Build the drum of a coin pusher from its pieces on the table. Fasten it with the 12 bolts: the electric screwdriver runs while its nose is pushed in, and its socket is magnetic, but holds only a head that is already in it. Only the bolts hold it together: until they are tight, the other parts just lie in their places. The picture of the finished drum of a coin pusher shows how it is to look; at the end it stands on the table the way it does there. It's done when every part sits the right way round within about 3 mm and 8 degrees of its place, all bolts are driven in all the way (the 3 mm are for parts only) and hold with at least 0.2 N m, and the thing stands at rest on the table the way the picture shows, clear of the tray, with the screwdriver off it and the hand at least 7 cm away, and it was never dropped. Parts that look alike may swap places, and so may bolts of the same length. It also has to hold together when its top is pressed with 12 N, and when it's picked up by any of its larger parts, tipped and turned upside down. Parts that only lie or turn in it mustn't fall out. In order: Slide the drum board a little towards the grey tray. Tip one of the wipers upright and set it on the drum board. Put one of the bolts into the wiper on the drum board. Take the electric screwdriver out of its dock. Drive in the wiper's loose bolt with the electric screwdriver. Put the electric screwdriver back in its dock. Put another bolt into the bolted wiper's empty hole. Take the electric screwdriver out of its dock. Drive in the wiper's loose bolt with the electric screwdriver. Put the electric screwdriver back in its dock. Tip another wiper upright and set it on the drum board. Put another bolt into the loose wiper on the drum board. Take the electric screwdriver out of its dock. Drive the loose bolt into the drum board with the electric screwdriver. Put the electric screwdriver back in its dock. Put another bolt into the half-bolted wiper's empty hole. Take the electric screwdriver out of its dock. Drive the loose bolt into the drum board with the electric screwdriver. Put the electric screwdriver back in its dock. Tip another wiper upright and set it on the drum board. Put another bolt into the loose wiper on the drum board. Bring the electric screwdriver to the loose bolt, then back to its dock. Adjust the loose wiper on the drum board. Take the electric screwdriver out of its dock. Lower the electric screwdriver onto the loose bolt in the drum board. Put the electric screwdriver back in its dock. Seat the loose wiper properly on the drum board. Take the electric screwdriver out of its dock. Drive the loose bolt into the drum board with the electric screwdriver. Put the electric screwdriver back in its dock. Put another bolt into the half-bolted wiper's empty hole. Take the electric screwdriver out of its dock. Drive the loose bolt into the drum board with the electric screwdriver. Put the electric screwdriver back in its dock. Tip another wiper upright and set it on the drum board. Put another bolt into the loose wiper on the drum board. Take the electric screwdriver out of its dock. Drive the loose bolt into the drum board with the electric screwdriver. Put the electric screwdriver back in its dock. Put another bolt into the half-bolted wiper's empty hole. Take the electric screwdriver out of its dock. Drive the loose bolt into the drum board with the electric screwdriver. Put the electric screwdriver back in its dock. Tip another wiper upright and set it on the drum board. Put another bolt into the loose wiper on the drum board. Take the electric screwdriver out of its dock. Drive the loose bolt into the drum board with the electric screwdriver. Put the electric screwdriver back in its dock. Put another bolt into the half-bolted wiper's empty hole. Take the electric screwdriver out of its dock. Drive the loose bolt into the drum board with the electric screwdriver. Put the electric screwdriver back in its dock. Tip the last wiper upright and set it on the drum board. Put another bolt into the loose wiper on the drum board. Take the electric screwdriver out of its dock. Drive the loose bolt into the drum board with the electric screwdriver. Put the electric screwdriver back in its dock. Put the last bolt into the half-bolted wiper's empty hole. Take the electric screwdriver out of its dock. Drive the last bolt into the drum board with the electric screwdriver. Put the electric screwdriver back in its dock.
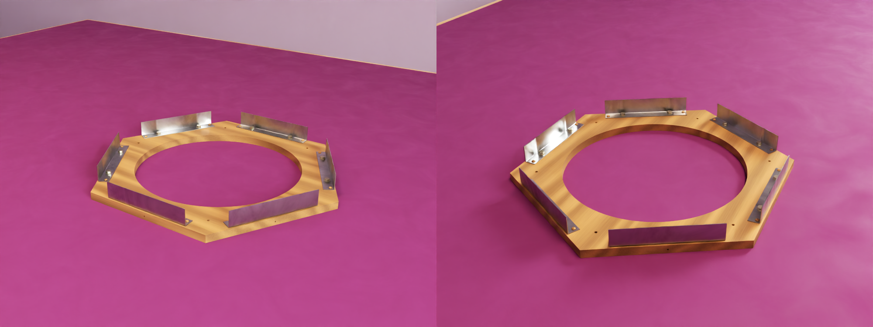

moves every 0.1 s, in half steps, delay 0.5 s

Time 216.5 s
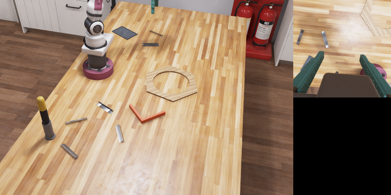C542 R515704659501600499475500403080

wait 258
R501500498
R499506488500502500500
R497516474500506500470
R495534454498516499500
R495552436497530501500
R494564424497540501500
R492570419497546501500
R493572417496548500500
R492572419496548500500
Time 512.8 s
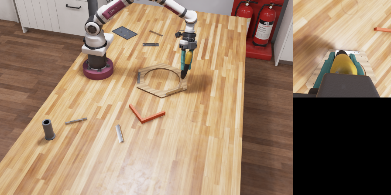C542 R553744577494592461413476457031

R506508505494498508500
R505508503495500506500
R505508503495500506500
R505508503495500506500
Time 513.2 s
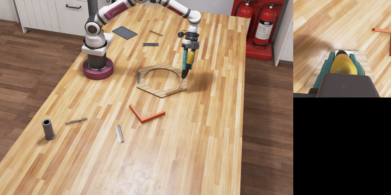C542 R555745578489590458415470458031

R505508503495500506500
R505508503496500505500
R504508502496498505500
R504506500
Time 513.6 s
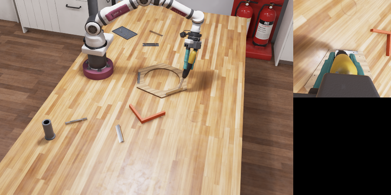C542 R557745579484588454417464459031

R503502499499500502500
R503498499
R504496502
R505492503
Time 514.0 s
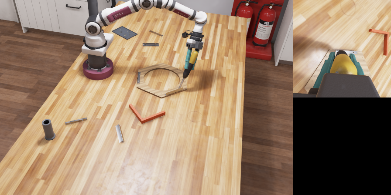C542 R558746580481585451418459460031

R507486503
R506482505
R506480505
R506482505
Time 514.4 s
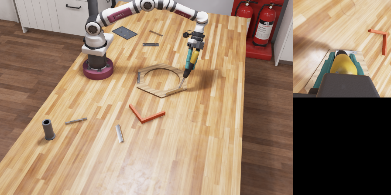C542 R559746580479585451419457460031

R504490502
hold
hold
hold
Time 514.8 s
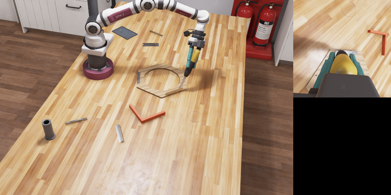C542 R560743581480585451419457460031

hold
hold
hold
hold
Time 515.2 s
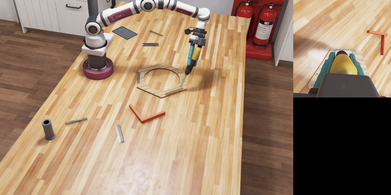C542 R561741581480585451419457460031

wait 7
R500492500
R497482501
R482476491
R457478475502502501500
R432480457505506503500
R418480444508510502500
R413480437510514502500
R412482434513514502500
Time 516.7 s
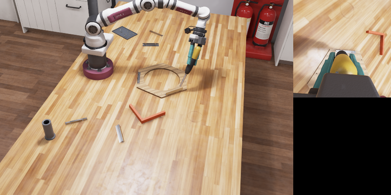C542 R560739581480585451419457460031

R412484434511514501500
R411484436510514498500
R410484438510516498500
R409484439510516498500
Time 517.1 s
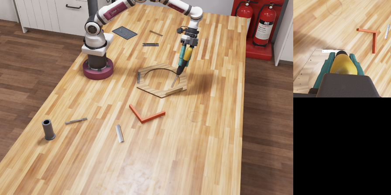C542 R544735570477587457417460462031

R408484441510514498500
R408484441508514497500
R410486442506514496500
R410486442505514494500
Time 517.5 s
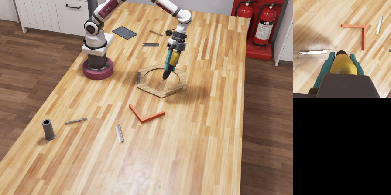C542 R528733559476591465413464466031

R407486443505514494500
R405484444505514494500
R406484447503514495500
R408486447501514494500
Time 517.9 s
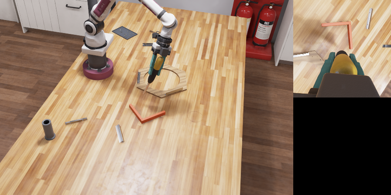C542 R509730546475593474409469473031

R405486448501516494500
R403486448502516492500
R402486449500514491500
R402488449499514493500
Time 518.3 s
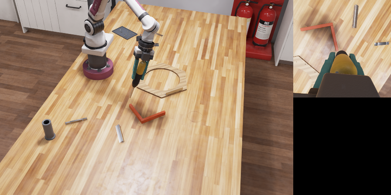C542 R488728534479596481405476482031

R401488451496516494500
R401486451496516494500
R399484452494516493500
R397486456494516493500
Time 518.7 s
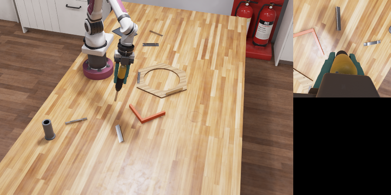C542 R471726525484597484402482490031

R397488456494518495500
R397490456493518497500
R396490458491518496500
R396488458489518495500
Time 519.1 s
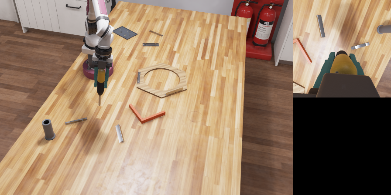C542 R448723514489598484401489502031

R396488458488518497500
R398488458489518499500
R408490461491516500500
R421494467491514500500
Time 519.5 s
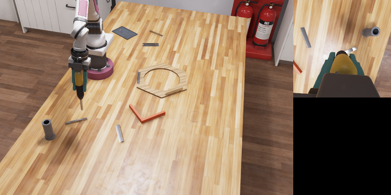C542 R427722506492598481401494515031

R434496471493510501500
R448498475
R463502480
R476510486
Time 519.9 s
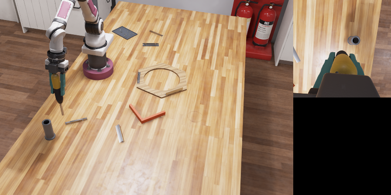C542 R407720498492597476404498527031

R486522493
R495534497
R500548500
R502558501
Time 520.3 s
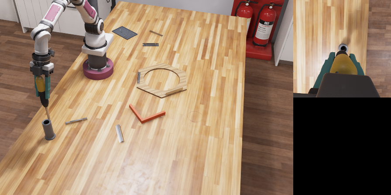C542 R396720493490596474405499531031

R502560501
R499560502
R499550502
R501538503
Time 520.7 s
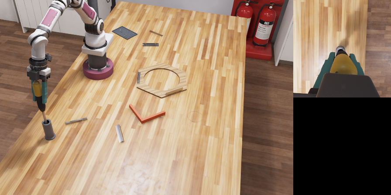C542 R394726492490596474405499531031

R502526501
R500518500
R500512500501500498525
hold
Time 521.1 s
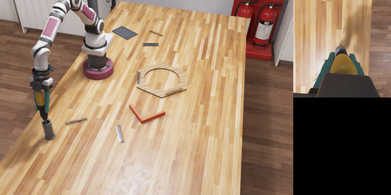C542 R394738492490596474405499531031

hold
R500500500
hold
hold
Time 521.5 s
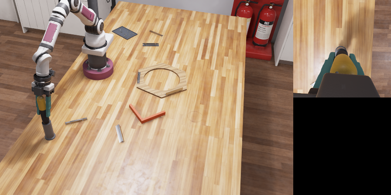C542 R395744492491596474405499531032

hold
hold
hold
hold
hold
